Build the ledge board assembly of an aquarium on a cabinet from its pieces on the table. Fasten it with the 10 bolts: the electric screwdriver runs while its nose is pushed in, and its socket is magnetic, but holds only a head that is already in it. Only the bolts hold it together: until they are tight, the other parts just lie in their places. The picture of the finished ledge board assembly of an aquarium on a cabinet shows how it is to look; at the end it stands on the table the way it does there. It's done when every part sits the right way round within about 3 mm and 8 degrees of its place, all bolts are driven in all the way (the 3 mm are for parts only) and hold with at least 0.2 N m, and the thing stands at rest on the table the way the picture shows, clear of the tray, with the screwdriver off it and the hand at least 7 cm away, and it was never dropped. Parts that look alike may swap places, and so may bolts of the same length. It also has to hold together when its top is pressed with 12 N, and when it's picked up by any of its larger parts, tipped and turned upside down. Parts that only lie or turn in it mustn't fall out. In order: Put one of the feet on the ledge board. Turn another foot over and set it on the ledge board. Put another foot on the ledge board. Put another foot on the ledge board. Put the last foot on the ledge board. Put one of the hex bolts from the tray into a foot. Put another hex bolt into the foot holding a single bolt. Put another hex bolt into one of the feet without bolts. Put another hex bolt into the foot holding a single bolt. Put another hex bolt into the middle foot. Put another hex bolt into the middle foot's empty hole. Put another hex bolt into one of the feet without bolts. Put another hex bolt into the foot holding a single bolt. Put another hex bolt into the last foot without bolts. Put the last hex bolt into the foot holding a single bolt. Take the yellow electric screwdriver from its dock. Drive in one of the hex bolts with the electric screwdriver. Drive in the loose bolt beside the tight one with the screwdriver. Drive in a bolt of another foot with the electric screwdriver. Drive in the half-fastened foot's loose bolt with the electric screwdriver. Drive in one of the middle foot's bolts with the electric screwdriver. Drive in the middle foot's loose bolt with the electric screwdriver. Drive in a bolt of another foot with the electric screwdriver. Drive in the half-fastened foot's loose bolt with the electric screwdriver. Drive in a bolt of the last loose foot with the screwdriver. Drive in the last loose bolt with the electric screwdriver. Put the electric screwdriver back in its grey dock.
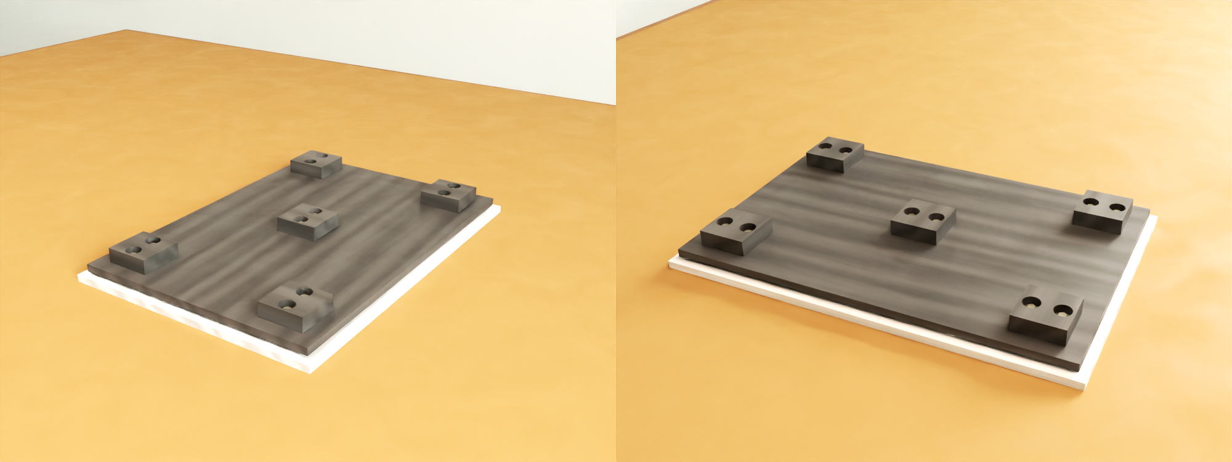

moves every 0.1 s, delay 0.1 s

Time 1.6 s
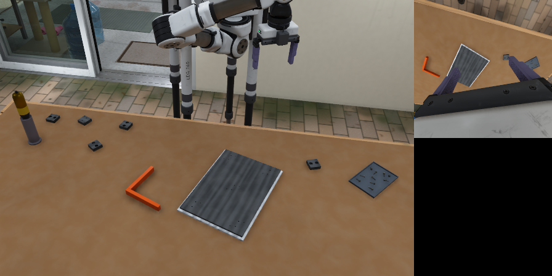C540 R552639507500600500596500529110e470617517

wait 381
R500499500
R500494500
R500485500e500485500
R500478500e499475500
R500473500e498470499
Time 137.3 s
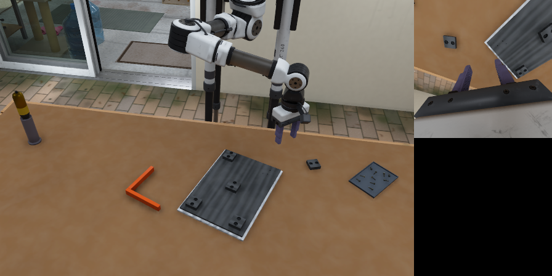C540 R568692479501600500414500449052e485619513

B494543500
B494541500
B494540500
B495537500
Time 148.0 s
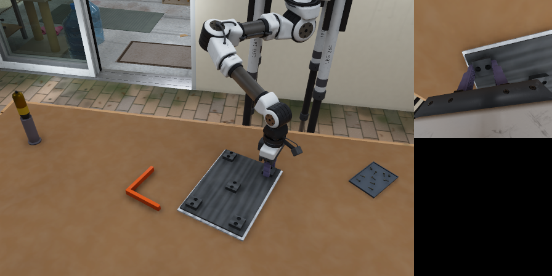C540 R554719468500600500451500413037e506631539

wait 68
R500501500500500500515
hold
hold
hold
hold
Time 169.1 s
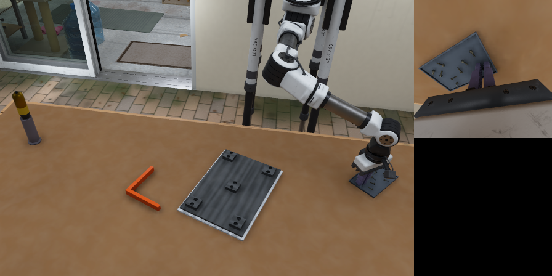C540 R630723460497600508409500459006e556637497

hold
R500496500
R499490500
R492483496498500498500
R481479492495499496500
R467480486491498493500
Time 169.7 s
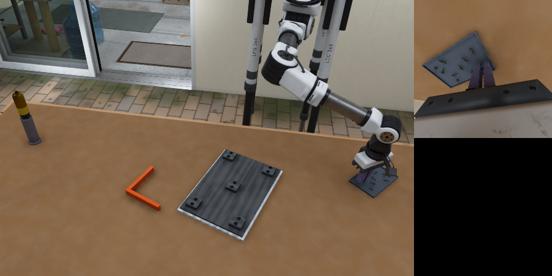C540 R629719459498600507409501459006e554635497

R458484481487498491500
R453487478485498490500
R451489477485498491500
R450491478485498491500
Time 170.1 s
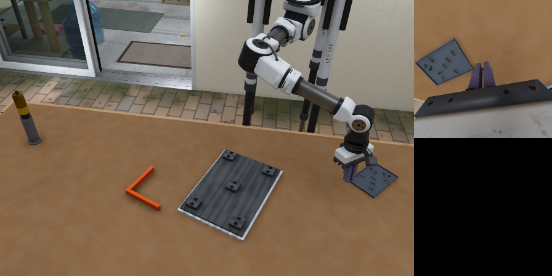C540 R612712452510599490410505456006e535631507

R451492478485498490500
R450493478484498490500
R450494478484498490500
R451494478484498491500
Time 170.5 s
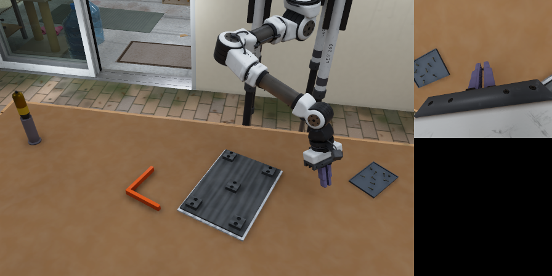C540 R591708442524592469413507452006e516634524

R450494477484498491500
R449495477484498491500
R449496478483499491500
R449497478483499491500
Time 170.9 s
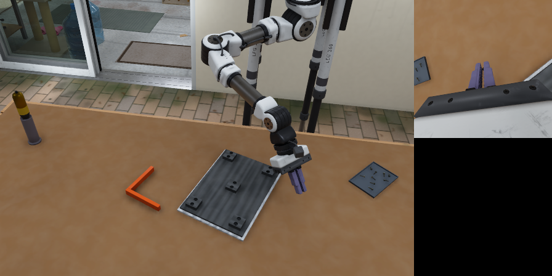C540 R570705432538579451415507447006e506645540

R449498478483498491500
R450498477483498491500
R450499477483499491500
R450501478484500492500
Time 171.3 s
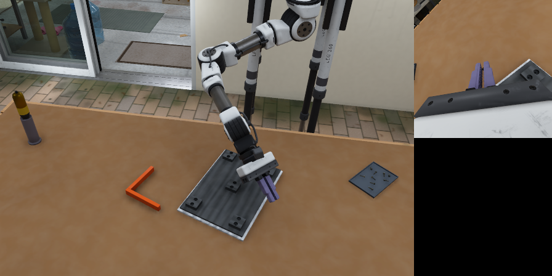C540 R549704422549558435418506444006e505663550

R452504480484499492500
R459508482486499493500
R468514486488500495500
R481514491493500498500
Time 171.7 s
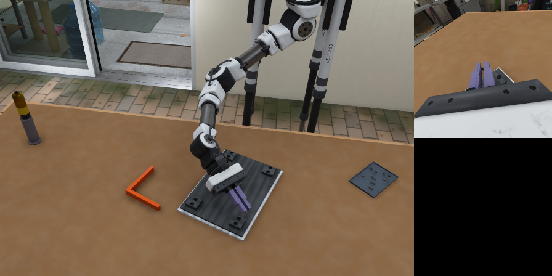C540 R529705414556536425419504442006e514679546

R492513496497500499500
R498509499
R500508500
R500505500
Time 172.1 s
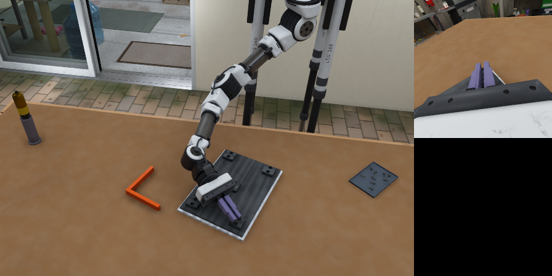C540 R524711411557529423419502441006e518683542

R500504500
hold
hold
hold
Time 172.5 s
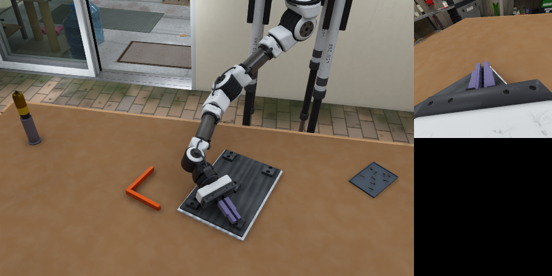C540 R524713411557529423419502441006e519683542

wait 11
R500501500
R500502499
R501502499
R501501500
R500501500
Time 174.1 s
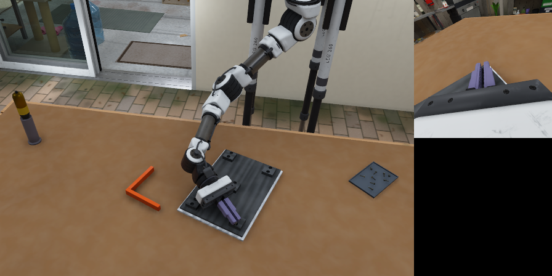C540 R524713411557529423419502441006e519683541

R500502500
hold
R500501500
R500501500
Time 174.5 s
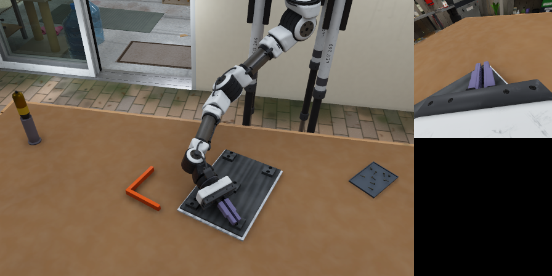C540 R524714411557529423419502441006e519684541

hold
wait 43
R500500500500500500514
R500500500500500500506
hold
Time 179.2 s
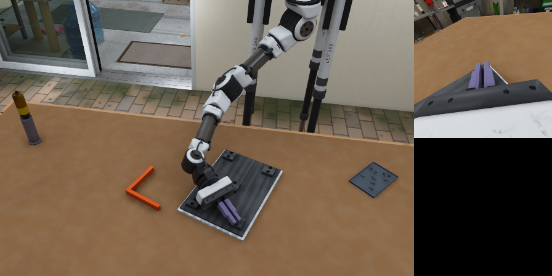C540 R524714411557529423419502441006e520684541

hold
hold
hold
R500499500
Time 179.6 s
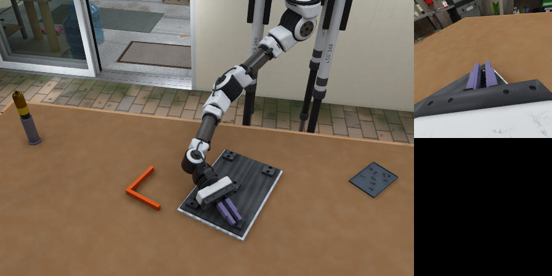C540 R524714411557529423419502441012e520684541

R500494500
R503488501501500501500
R513483504503500503500
R525483509507500505500
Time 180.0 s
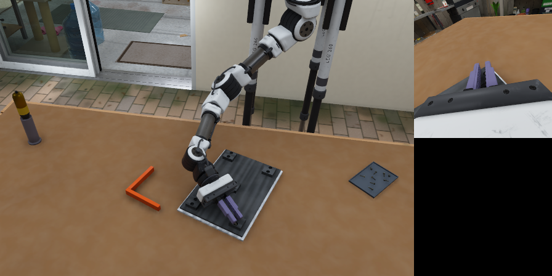C540 R525711411556531423419502441012e518683542

R539488513510500508500
R547493516513500510500
R551498517514500510500
R550499517514500510500
